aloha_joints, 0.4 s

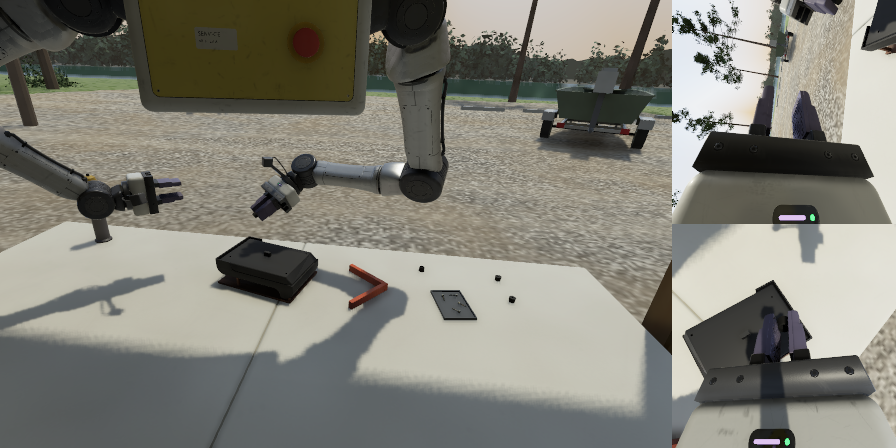R joints 22 24 -61 98 84 -62 92, 309 35 926, -37 76 -54, 82 54 21, 13. L joints 28 69 -91 107 33 45 95, 315 241 989, 43 -90 0, 0 0 -100, 26. Torso joints 523. Base. Camera -604 -33 1287, 91 -14 -40, -14 -99 3
[0.495, 1.200, -1.595, 1.862, 0.576, 0.782, 1.657, 0.27, 0.377, 0.420, -1.060, 1.703, 1.466, -1.090, 1.612, 0.14, 0.523, 0.000, 0.000, 0.000]

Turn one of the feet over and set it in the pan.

[0.505, 1.225, -1.596, 1.864, 0.563, 0.801, 1.683, 0.27, 0.436, 0.547, -1.231, 1.948, 0.988, -1.222, 1.818, 0.00, 0.523, 0.000, 0.000, 0.000]
